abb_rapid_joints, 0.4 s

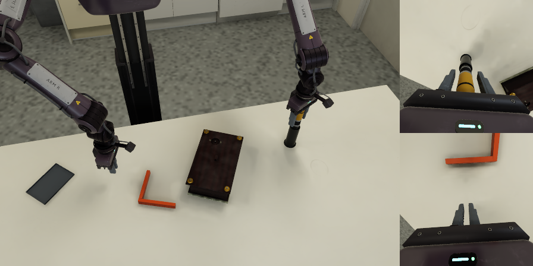R joints 68 22 -122 77 -47 -11 -106, 423 -130 82, 0 0 -100, 95 -31 0, 11. L joints 70 69 -117 67 -45 9 -59, 395 554 147, 0 0 -100, 45 -89 0, 52. Torso joints 936. Base. Camera 1161 30 1100, -63 13 -77, 21 98 -1
T_ROB_R: MoveAbsJ [68.4,21.9,-122.2,76.6,-47.0,-11.1,-105.5], vmax, fine, tool0;
T_ROB_R: g_MoveTo 10.8;
T_ROB_L: MoveAbsJ [70.4,69.2,-116.8,67.0,-44.8,9.5,-59.5], vmax, fine, tool0;
T_ROB_L: g_MoveTo 52.1;
Set_torso [936.1];
Set_base [0.0,0.0,0.0];

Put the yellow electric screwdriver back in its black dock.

T_ROB_R: MoveAbsJ [68.4,21.9,-122.2,76.7,-47.0,-11.1,-105.5], vmax, fine, tool0;
T_ROB_L: MoveAbsJ [71.7,70.5,-116.5,68.5,-46.2,8.9,-59.9], vmax, fine, tool0;
Set_base [0.1,0.1,0.0];
